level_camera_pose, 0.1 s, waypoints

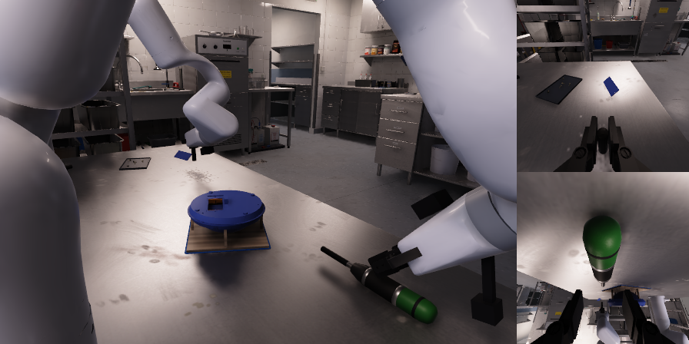R 213 266 416, -39 72 58, -83 1 -56, 52. L -219 233 1069, -49 37 79, 85 0 53, 14. Camera 343, 0 30 95, 100 -1 0
R553567354461572558417501444052 L445558517451537579585500553014

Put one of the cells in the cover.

L454551511456547576587500550000
